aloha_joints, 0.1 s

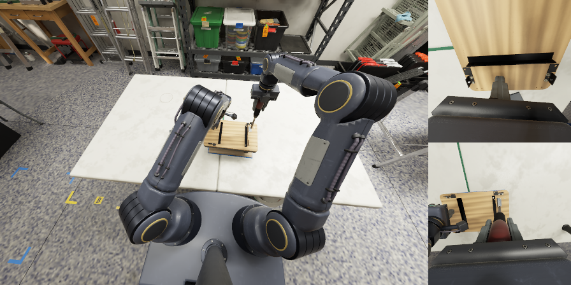R joints -14 42 -6 69 -17 71 15, 577 -163 287, 2 0 -100, -1 -100 0, 34. L joints -37 70 -34 71 2 53 99, 568 62 113, 4 20 -98, -98 18 0, 0. Torso joints 560. Base. Camera 43 6 798, 52 5 -85, 10 -100 0
[-0.643, 1.222, -0.593, 1.238, 0.031, 0.920, 1.731, 0.00, -0.241, 0.734, -0.105, 1.213, -0.300, 1.247, 0.267, 0.31, 0.560, 0.000, 0.000, 0.000]

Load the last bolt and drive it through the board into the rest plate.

[-0.643, 1.222, -0.593, 1.238, 0.031, 0.919, 1.731, 0.00, -0.241, 0.732, -0.106, 1.219, -0.301, 1.242, 0.268, 0.00, 0.560, 0.000, 0.000, 0.000]
